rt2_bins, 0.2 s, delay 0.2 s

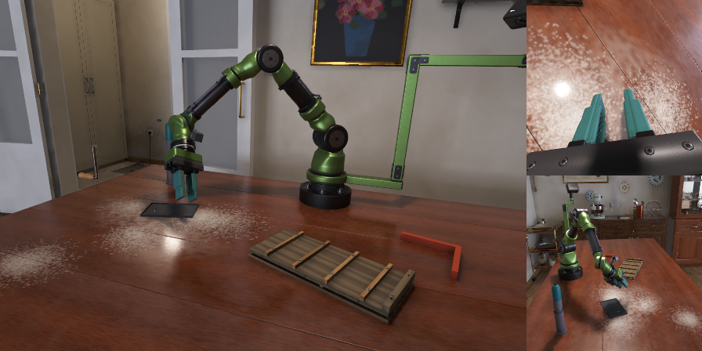R 338 -320 83, 52 37 -77, 83 -43 36, 28. Camera 1030 119 371, -91 -30 -27, -32 95 3

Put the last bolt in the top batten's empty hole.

0 119 96 119 150 140 90 180
